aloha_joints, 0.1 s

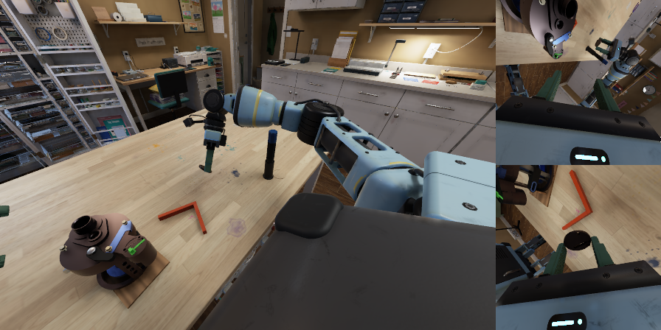R joints 114 51 -82 74 117 -91 -26, 558 -301 159, -18 50 -85, 71 -53 -46, 47. L joints 102 39 -51 98 115 -75 70, 515 79 303, -7 -83 -56, 29 -56 78, 62. Torso joints 373. Base. Head -50 40. Camera 182 -65 524, 49 -58 -65, -76 -65 0
[1.777, 0.678, -0.890, 1.704, 2.007, -1.317, 1.226, 0.56, 1.987, 0.898, -1.428, 1.297, 2.048, -1.582, -0.450, 0.43, 0.373, 0.000, 0.000, 0.000, -0.867, 0.702]

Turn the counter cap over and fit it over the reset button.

[1.741, 0.592, -0.884, 1.649, 2.077, -1.253, 1.354, 0.56, 1.931, 0.941, -1.341, 1.403, 2.190, -1.493, -0.369, 0.41, 0.373, 0.000, 0.000, 0.000, -0.864, 0.702]
